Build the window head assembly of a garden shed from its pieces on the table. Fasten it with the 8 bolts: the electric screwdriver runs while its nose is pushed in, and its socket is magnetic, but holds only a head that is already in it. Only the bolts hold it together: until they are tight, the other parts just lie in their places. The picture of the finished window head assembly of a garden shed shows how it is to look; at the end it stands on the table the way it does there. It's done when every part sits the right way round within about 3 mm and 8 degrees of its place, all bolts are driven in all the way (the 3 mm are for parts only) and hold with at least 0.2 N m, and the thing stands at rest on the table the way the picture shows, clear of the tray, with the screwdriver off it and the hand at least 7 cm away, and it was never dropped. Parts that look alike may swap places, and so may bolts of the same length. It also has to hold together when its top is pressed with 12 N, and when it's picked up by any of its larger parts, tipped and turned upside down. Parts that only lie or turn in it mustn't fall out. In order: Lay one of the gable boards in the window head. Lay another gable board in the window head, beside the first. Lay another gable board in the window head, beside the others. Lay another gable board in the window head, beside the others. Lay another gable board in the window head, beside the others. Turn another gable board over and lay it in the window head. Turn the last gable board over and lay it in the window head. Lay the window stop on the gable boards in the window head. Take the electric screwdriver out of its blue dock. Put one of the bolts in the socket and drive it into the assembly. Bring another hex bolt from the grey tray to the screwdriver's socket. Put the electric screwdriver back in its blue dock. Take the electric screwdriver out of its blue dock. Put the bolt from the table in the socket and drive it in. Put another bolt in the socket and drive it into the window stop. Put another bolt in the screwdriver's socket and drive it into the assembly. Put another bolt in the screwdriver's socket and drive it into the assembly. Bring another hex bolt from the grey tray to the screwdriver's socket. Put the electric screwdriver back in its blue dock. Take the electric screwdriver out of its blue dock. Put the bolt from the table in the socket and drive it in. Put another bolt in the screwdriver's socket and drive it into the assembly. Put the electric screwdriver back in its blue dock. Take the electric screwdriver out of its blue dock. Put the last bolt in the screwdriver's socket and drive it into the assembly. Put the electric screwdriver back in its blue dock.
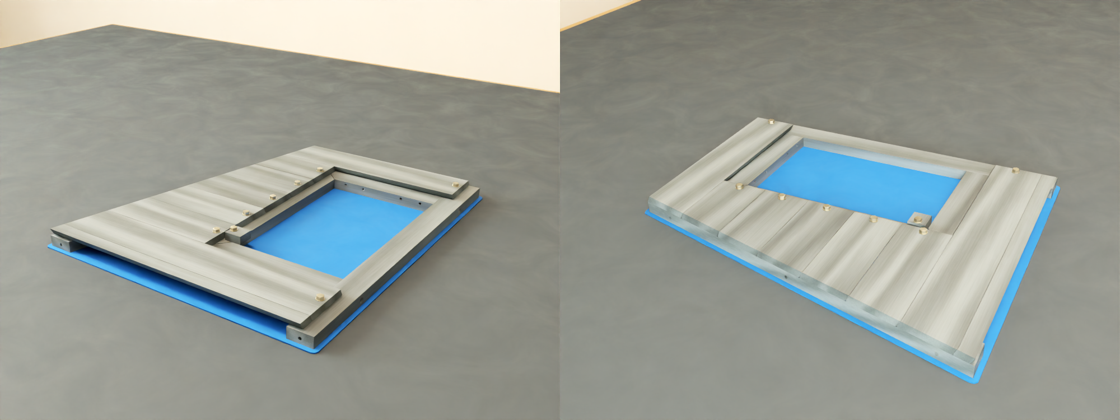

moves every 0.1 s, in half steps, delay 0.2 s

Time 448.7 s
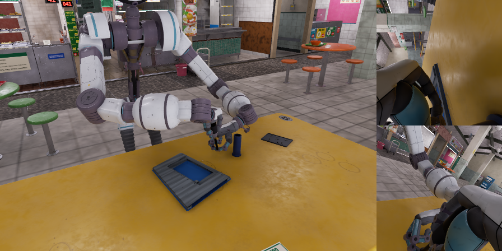C524 R529629522512594533557466575024t522531653i535574655m509577654e402589503 L535661531471555422594500466000t525449633i528433635m509444581e549622669

R503498499506534512500
R503498499506534512500
R500498500506534512500
R500498500506534512500e467490491
